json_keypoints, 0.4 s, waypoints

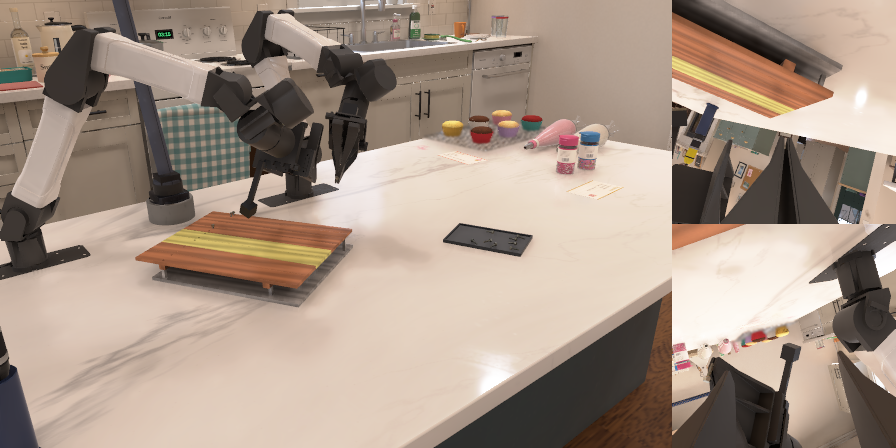R 282 153 889, -44 77 -46, -89 -46 8, 70. L 310 232 876, 46 -65 -61, 72 68 -17, 2. Camera 1176 -420 1209, -75 55 -37, 60 80 -3
{"right": {"points": [334.8, 59.8, 944.1, 321.9, 173.1, 885.8, 242.2, 132.0, 892.6]}, "left": {"points": [254.2, 309.4, 948.3, 317.6, 239.3, 873.7, 302.0, 224.5, 877.4]}}

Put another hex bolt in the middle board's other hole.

{"right": {"points": [348.7, 79.7, 930.8, 326.5, 196.4, 882.6, 250.3, 148.9, 886.6]}, "left": {"points": [216.8, 296.0, 928.8, 279.6, 211.3, 870.6, 262.8, 200.6, 871.4]}}
